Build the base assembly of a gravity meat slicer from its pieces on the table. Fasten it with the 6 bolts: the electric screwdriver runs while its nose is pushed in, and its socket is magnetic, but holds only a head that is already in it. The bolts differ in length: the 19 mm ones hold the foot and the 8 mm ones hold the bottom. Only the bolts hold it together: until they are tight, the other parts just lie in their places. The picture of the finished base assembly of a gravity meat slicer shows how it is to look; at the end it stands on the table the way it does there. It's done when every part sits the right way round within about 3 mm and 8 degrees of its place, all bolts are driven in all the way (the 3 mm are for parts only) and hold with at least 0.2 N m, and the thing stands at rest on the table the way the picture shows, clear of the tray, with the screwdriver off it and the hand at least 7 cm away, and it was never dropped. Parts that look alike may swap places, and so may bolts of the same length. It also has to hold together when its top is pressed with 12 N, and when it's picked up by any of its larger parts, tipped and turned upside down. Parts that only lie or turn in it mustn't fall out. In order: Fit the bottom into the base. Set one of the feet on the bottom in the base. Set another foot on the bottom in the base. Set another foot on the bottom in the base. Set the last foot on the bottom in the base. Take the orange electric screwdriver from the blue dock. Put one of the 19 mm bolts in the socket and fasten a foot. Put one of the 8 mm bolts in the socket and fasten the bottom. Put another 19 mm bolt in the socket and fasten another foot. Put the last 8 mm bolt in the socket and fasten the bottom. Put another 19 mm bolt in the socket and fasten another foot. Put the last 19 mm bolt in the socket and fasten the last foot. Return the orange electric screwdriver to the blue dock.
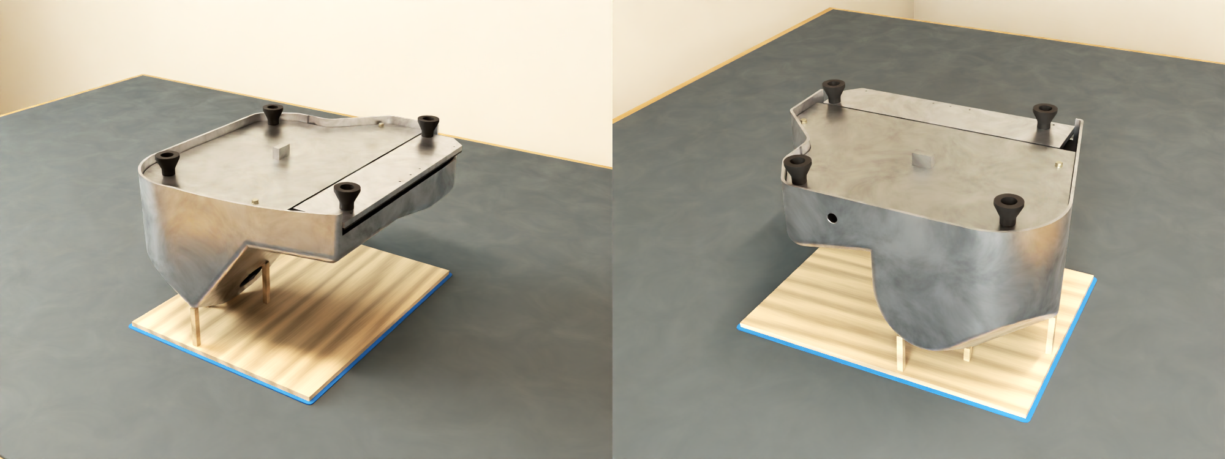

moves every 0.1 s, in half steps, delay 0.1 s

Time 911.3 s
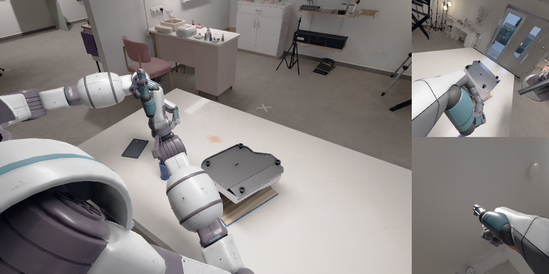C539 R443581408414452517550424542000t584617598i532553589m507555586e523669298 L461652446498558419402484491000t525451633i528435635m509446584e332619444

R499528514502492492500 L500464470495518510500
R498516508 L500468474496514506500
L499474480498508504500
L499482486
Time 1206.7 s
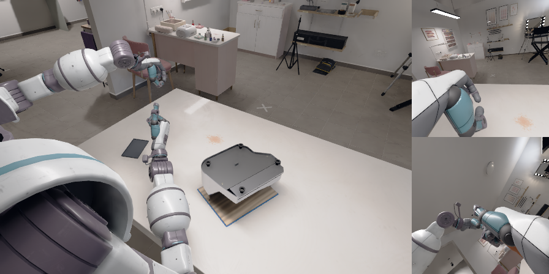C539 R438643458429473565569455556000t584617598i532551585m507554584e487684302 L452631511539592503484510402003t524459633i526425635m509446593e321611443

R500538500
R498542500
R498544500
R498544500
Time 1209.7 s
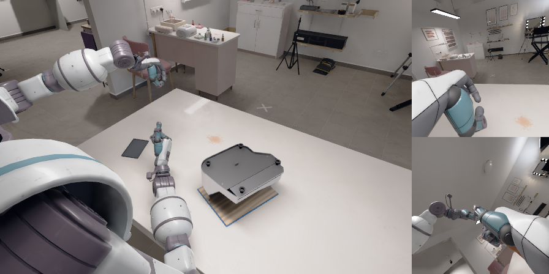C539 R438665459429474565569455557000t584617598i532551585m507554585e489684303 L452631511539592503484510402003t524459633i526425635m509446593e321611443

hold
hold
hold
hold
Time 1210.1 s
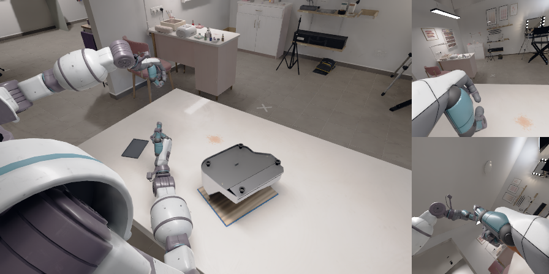C539 R438665459429473565569455556000t584617598i532551585m507554584e489684303 L452631511539592503484510402003t524459633i526425635m509446593e321611443

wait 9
R500500500500500500500
Ri499504510m501503511
Ri500521531m500522539
Ri501542541m500539548
Ri502542532m499545538
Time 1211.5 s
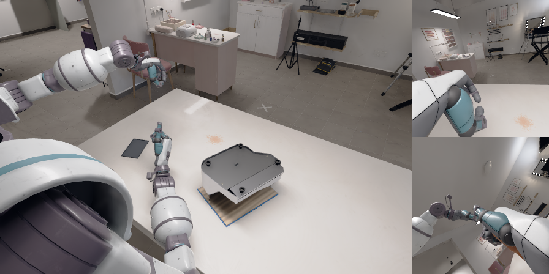C539 R438665459429473565569455556000t584617598i531555598m507558599e489684304 L452631511539592503484510402003t524459633i526425635m509446593e321611443

Rm500531516
Ri500514503m500516505
hold
Ri500503500
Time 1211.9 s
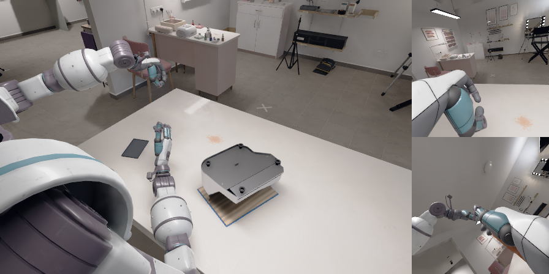C539 R438665459429473565569455557000t584617598i533598630m507602637e489684304 L452631511539592503484510402003t524459633i526425635m509446593e321611443

R504500498
R508500496t499501500
R516500493
R523500489
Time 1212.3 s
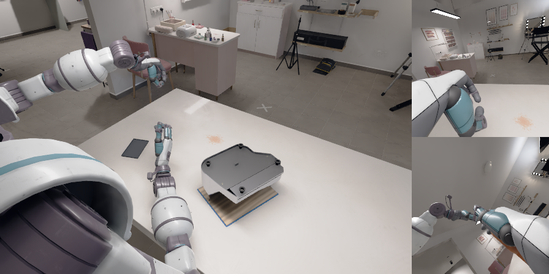C539 R439665458429473565569455557000t584617598i533601629m507605638e489684303 L452631511539592503484510402003t524459633i526425635m509446593e321611443

R531500484
R539498482t501500500
R545494479
R549488479
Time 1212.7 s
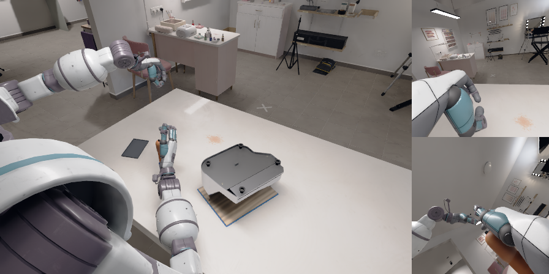C539 R445665455429473565569455557000t583618598i533601630m507605638e494683299 L452631511539592503484510402003t524459633i526425635m509446593e321611443

R547474481
R543454483
R533432486
R523416491
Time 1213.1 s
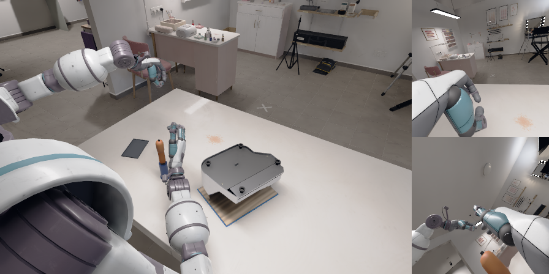C539 R455659451429473565569455557000t584618598i533601630m507605638e502681294 L453631511539592503484510402003t524459633i526425635m509446593e321611443

R514406495
R508402498
R502400500
R500400500
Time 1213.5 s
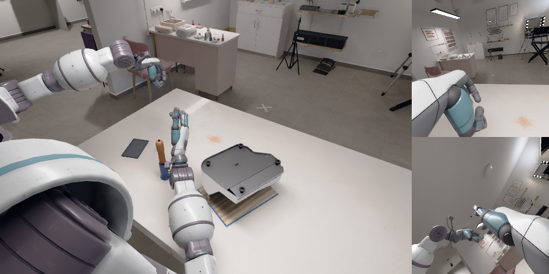C539 R459640450429473565569455557000t584618598i533601630m507605638e504680292 L452631511539592503484510402003t524459633i526425635m509446593e321611443

R500400500
R502400500
R500398500
R500400500
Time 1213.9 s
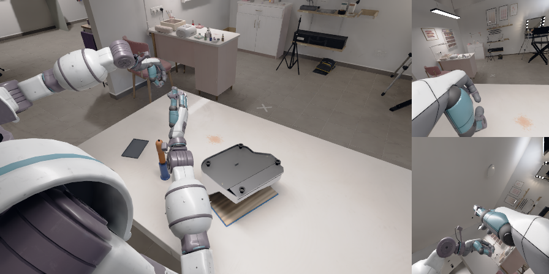C539 R459621450429473565569455557000t584618598i533601630m507605638e500681296 L452631511539592503484510402003t524459633i526425635m509446593e321611443

R500400500
R502402500
R500410500
R500424500
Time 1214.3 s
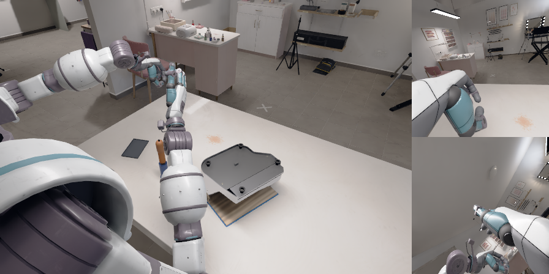C539 R459596450429473565569455557000t584618598i533601630m507605638e491683305 L452631511539592503484510402003t524459633i526425635m509446593e321611443

R500444500
R502464498
R502484498
hold
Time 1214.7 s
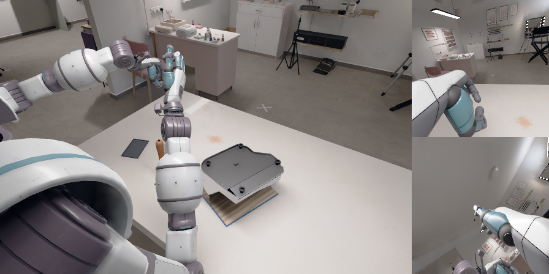C539 R459584450429473565569455557000t584618598i533601630m507605638e485682312 L452631511539592503484510402003t524459633i526425635m509446593e321611443

hold
hold
hold
hold
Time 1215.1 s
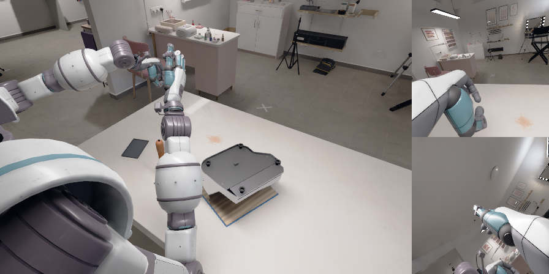C539 R460583450429473565569455556000t584618598i533601630m507605638e485683312 L452631511539592503484510402003t524459633i526425635m509446593e321611443

hold
hold
hold
hold
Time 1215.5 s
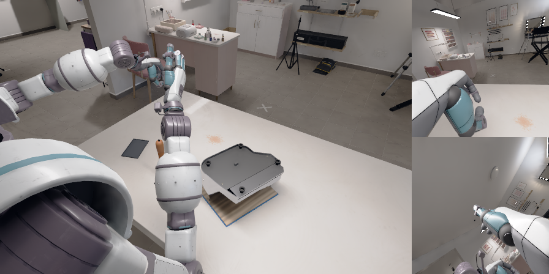C539 R459583450429473565569455556000t584618598i533601630m507605638e485683312 L452631511539592503484510402003t524459633i526425635m509446593e321611443

done
